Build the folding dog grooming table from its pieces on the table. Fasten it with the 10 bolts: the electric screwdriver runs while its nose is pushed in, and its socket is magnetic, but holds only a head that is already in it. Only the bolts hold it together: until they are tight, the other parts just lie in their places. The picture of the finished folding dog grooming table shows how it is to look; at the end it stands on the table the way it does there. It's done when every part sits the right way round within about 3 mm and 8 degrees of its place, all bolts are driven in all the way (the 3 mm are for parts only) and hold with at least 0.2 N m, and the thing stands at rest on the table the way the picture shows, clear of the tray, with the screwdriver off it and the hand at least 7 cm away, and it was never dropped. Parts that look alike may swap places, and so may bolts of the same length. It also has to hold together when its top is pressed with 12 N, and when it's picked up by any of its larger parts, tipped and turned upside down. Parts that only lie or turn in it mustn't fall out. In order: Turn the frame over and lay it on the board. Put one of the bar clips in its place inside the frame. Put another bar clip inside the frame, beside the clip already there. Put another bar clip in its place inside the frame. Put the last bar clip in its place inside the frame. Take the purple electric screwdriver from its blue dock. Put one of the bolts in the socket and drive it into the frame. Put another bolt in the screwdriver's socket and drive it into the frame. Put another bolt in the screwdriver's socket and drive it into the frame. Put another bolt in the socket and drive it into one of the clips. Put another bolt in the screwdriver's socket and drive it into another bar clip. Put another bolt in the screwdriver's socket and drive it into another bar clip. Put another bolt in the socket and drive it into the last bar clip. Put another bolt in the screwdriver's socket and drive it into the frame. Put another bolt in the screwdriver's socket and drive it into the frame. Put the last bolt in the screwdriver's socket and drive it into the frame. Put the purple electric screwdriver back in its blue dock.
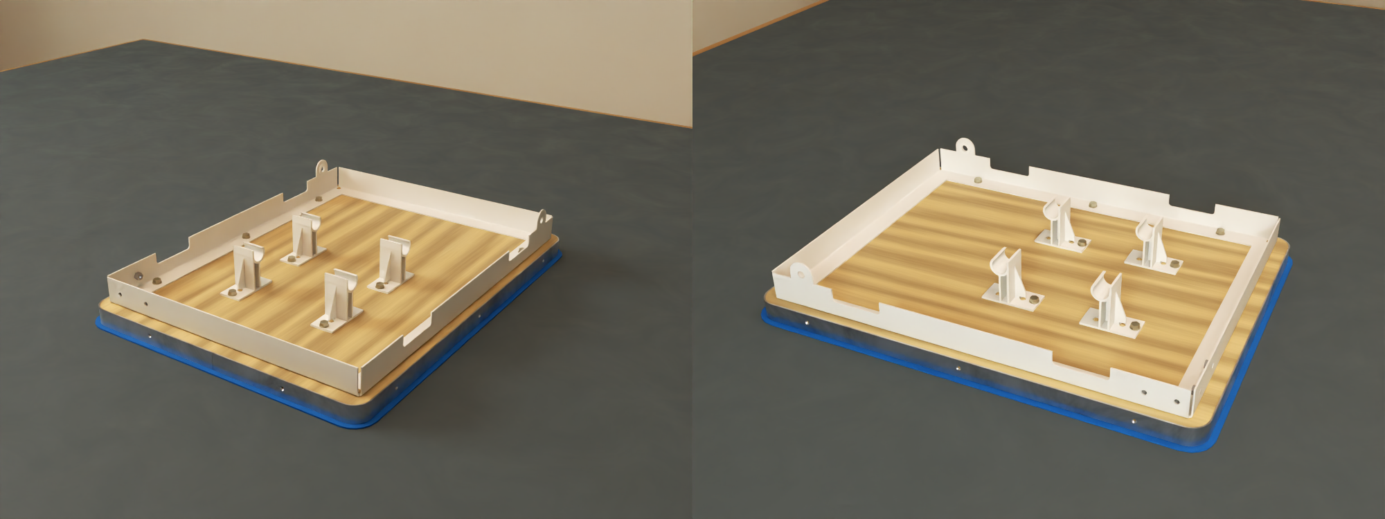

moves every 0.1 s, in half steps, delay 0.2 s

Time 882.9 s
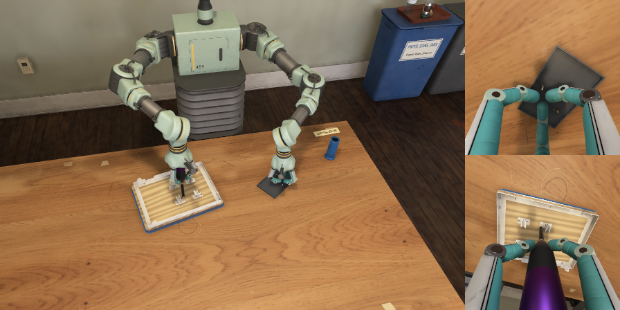C546 R455750458497600499401497488024t500478644i517509644m483509644e407680510 L553783482508599493405506469012t500514633i512493632m488493633e581711548

R499518503t502525485
R499516503t502525485
R499510503t502525485
Rt502525485
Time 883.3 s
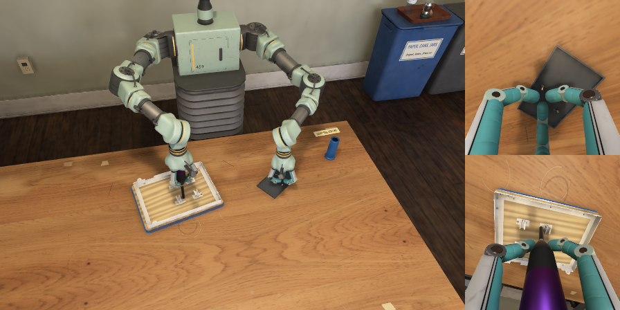C546 R454754458497600499401497488024t500478644i517509644m483509644e407682509 L553783482508599493405506469012t500514633i512493632m488493633e581711548

R500496504t502525485
Rt502525485
Rt502525485
Rt502525485
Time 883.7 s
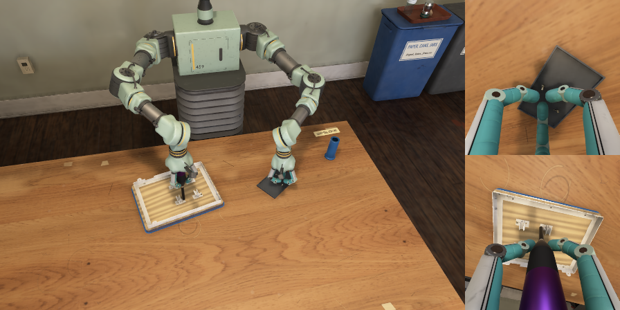C546 R455755458497600498401497488024t500478644i517509644m483509644e407683509 L553783482508599493405506469012t500514633i512493632m488493633e581711548

Rt502525485
Rt502525485
Rt502525485
Rt502525485
Rt502525485
Rt502525485
Rt502525485
Rt502525485
R499498503t502525485
R499502503t502525485
R499504503t502525485
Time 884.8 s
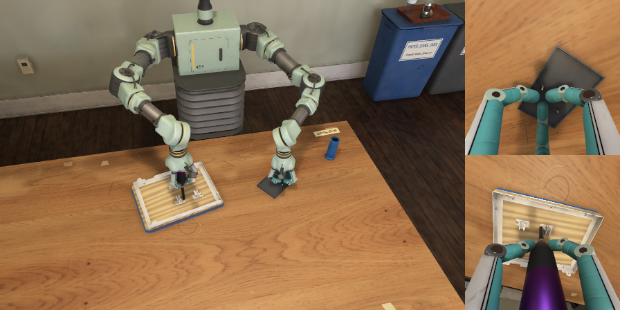C546 R455755458498600498401497488024t500478644i517509644m483509644e407683509 L553783482508599493405506469012t500514633i512493632m488493633e581711548

R499504503t502525485
R499502503t502525485
R498502505t502525485m522487486
R498504505t502525485
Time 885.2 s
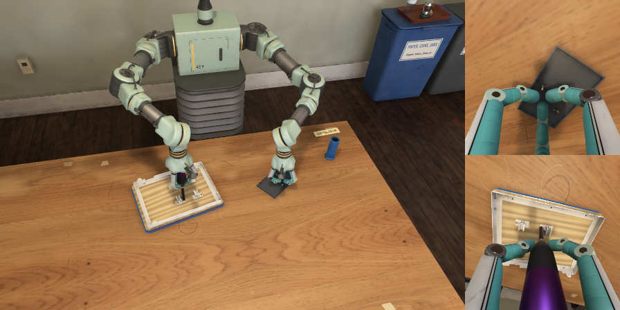C546 R455756458498600498401497488024t500478644i517509644m483509644e407683509 L554783482508599493405506469012t500514633i512493632m488493633e581711548

R497506503t502525485
Rt502525485
R499506503t502525485
R499506503t502525485
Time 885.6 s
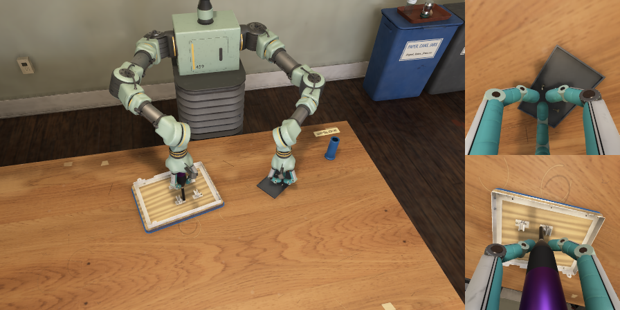C546 R455756458498600498401498488024t500478644i517509644m483509644e407684509 L554783482508599493405506469012t500514633i512493632m488493633e581711548

R499508503t502525486
Rt502525485
Rt502525485
R497506503t502525485
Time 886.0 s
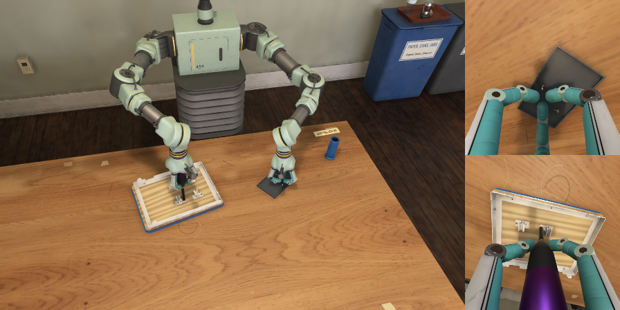C546 R455757458498600498401498489024t500478644i517509644m483509644e407684509 L554783482508599493405506469012t500514633i512493632m488493633e581711548

R497508503t502525485
Rt502525485
Rt502525485i468478471
Rt502525485
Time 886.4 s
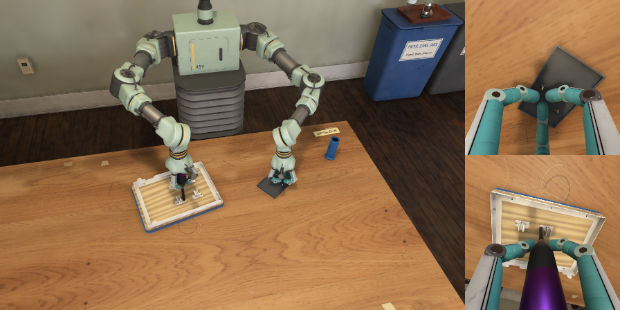C546 R455757458498600498401498489024t500478644i517509644m483509644e407684509 L554783482508599493405506469012t500514633i512493632m488493633e581711548

R497508503t502525485i469478472
Rt502525485
Rt502525485
Rt502525485
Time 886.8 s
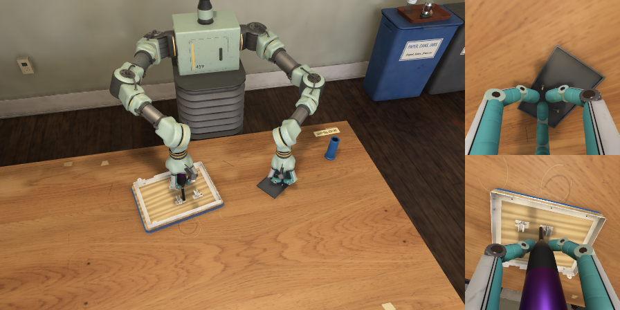C546 R455757458498600498401498488024t500478644i517509644m483509644e407684509 L554783482508599493405506469012t500514633i512493632m488493633e581711548

R497508503t502525485
Rt502525485
Rt502525485
R497508503t502525485
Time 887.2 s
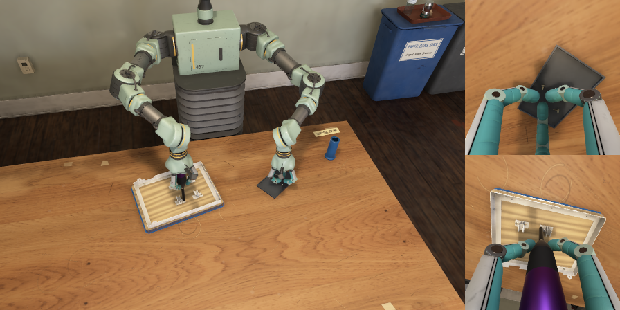C546 R455757458498600498401498488024t500478644i517509644m483509644e407684509 L554783482508599493405506469012t500514633i512493632m488493633e581711548

Rt502525485
Rt502525485
R497508503t502525485
Rt502525485
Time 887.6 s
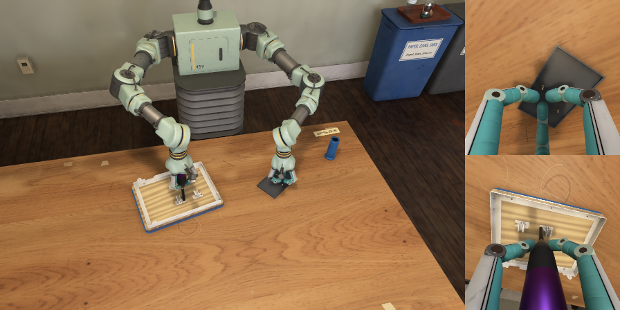C546 R455758458498600498401498488024t500478644i517509644m483509644e407685509 L554783482508599493405506469012t500514633i512493632m488493633e581711548

Rt502525485
R497508503t502525485
Rt502525485
Rt502525485
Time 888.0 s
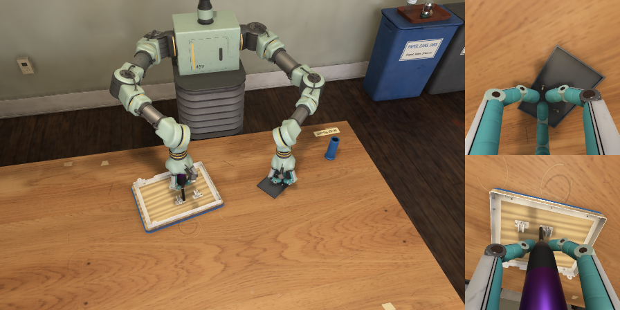C546 R454758458498600498401498488024t500478644i517509644m483509644e407685509 L554783482508599493405506469012t500514633i512493632m488493633e581711548

R497508503t502525485
Rt502525485
Rt502525485
R497508503t502525485i469479473
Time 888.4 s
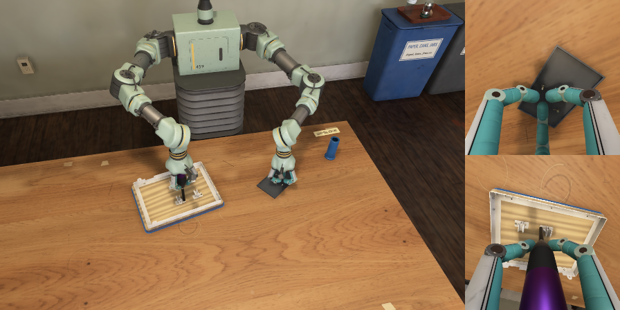C546 R454758458498600498401498488024t500478644i517509644m483509644e407685509 L554783482508599493405506469012t500514633i512493632m488493633e581711548

R497508503500502500500t502525485
Rt502525485i469479472
Rt502525485
Rt502525485
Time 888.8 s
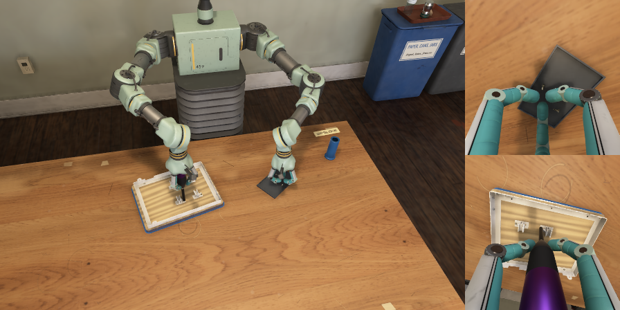C546 R455758458498600498401498488024t500478644i517508644m483509644e407685509 L554783482508599493405506469012t500514633i512493632m488493633e581711548

Rt502525485
Rt502525485
Rt502525485
Rt502525485
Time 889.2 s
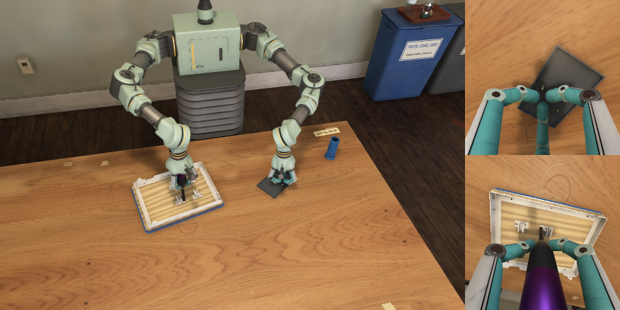C546 R455758458498600498401498489024t500478644i517508644m483509644e407685509 L554783482508599493405506469012t500514633i512493632m488493633e581711548

Rt502525485
Rt502525485
Rt502525485
Rt502525485
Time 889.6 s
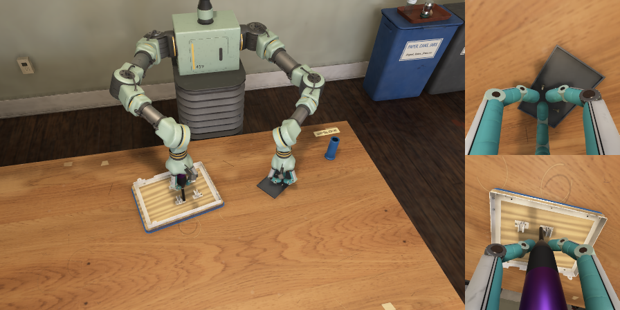C546 R455758458498600498401498489024t500478644i517508644m483509644e407685509 L554783482508599493405506469012t500514633i512493632m488493633e581711548

Rt502525485
Rt502525485
Rt502525485
Rt502525485
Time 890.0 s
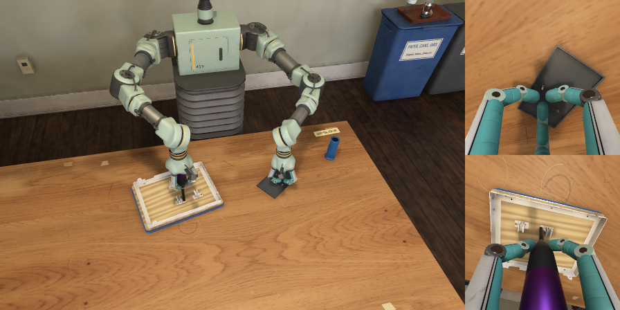C546 R455758458498600498401498489024t500478644i517508644m483509644e407685509 L554783482508599493405506469012t500514633i512493632m488493633e581711548

Rt502525485
Rt502525485
Rt502525485
Rt502525485m522487485
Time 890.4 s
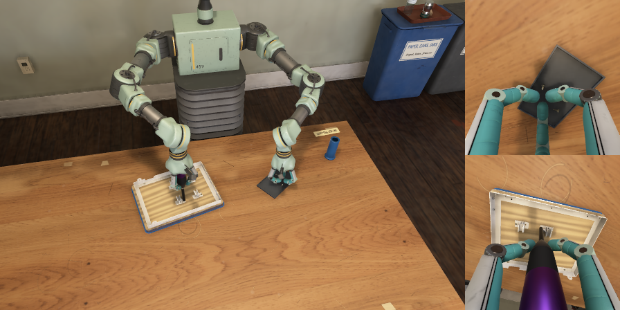C546 R455758458498600498401498489024t500478644i517508644m483509644e407685509 L554783482508599493405506469012t500514633i512493632m488493633e581711548

Rt502525485
Rt502525485
Rt502525485
Rt502525485
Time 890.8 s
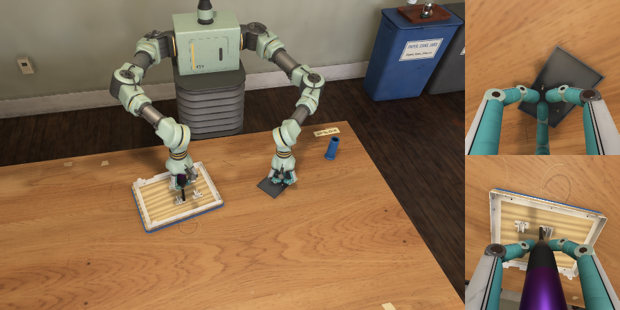C546 R455758458498600498401498489024t500478644i517508644m483509644e407685509 L554783482508599493405506469012t500514633i512493632m488493633e581711548

Rt502525485
Rt502525485
Rt502525485
Rt502525485
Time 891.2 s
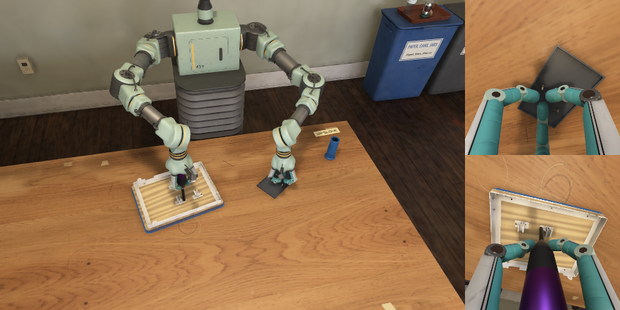C546 R455758458498600498401498489024t500478644i517508644m483509644e407685509 L554783482508599493405506469012t500514633i512493632m488493633e581711548

Rt502525485
Rt502525485
Rt502525485
Rt502525485
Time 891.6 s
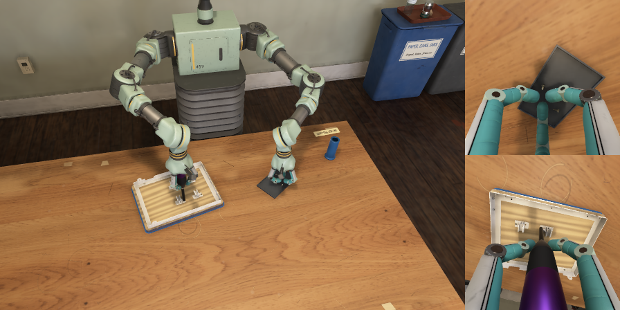C546 R455758458498600498401498489024t500478644i517508644m483509644e407685509 L554783482508599493405506469012t500514633i512493632m488493633e581711548

Rt502525485
Rt502525485
Rt502525485
Rt502525485
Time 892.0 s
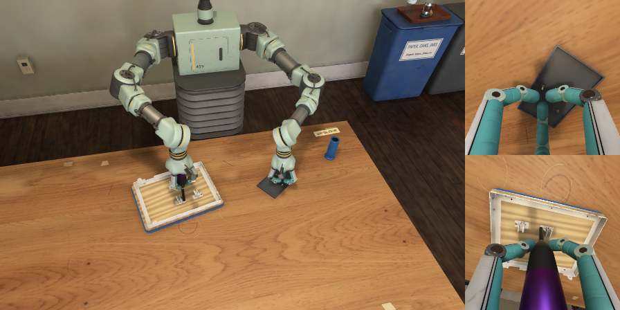C546 R455758458498600498401498489024t500478644i517508644m483509644e407685509 L554783482508599493405506469012t500514633i512493632m488493633e581711548

Rt502525485
R497504503t502525485
R497500503t502525485 L499498503
R497492503t502525485 L499500503
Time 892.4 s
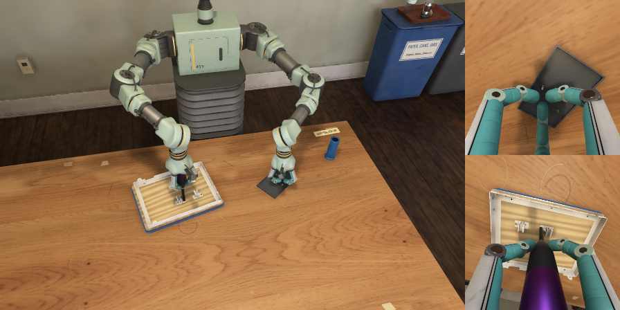C546 R455758458498600498401498489024t500478644i517508644m483509644e407685509 L554783482508599493405506469012t500514633i512493632m488493633e581711548

R499480503t502525485i469479473 L499502503
R499466503t502525485 L499504503
R499450503t502525485 L501506502
R500438504t502525485 L500506504
